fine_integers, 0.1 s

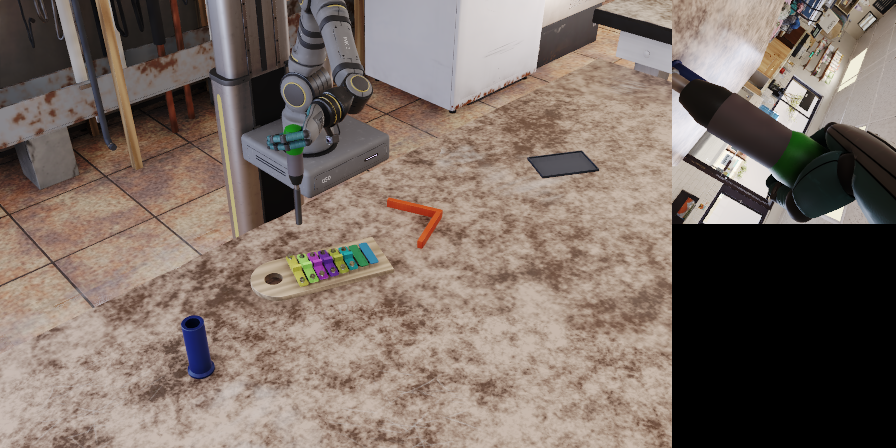R 393 -351 296, -47 -87 -16, 86 -49 16, 0, tips 12 37 101, 18 40 103, 4 36 101. Base. Camera 1393 -1051 967, -62 53 -58, 66 75 -3
39256,-35110,29612,17527,8614,-13490,0,1220,3656,10104,1756,4032,10289,366,3595,10070,0,0,0

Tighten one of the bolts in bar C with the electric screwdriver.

38642,-35936,28383,17869,8599,-13205,0,1706,5536,9237,1547,1846,8804,403,3476,9931,1,-5,0
